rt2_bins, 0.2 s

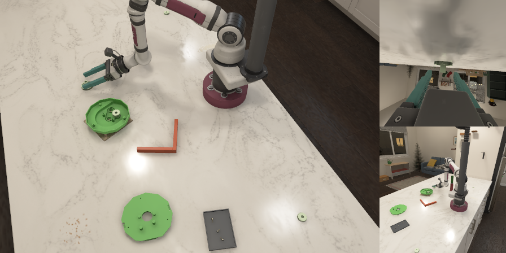R 478 -241 35, 90 -24 -37, 26 96 0, 56. Camera 464 763 943, -23 -56 -80, -92 39 -1

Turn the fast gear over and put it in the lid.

0 128 128 120 128 128 126 77
